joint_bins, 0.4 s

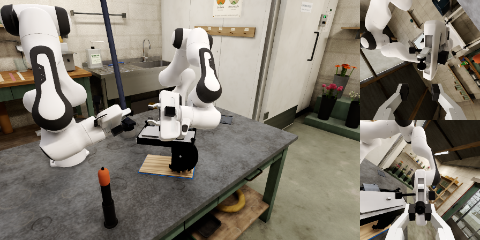R joints 2 -2 -14 151 90 107 -10, 454 -216 349, 5 96 26, 73 -21 65, 14. L joints 13 29 20 108 94 88 -89, 492 -135 338, -44 -88 18, 54 -42 -73, 37. Camera 1133 -550 649, -69 60 -41, 65 76 2

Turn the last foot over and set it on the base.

128 129 128 127 128 130 126 25 128 128 128 128 128 128 128 117
